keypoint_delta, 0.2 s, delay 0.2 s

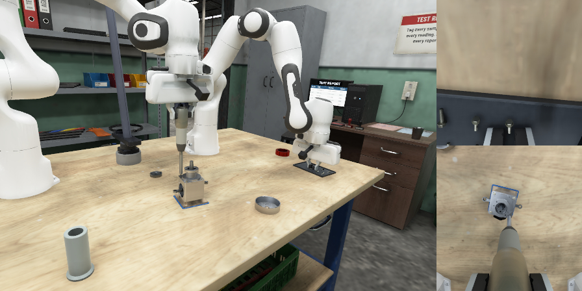R -97 124 718, 0 100 0, -75 0 -66, 37. L 422 373 1023, 0 100 0, -64 0 77, 10. Camera 389, 1 28 96, 100 -5 0

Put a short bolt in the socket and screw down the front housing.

R499507499472499476528499525 L500500500
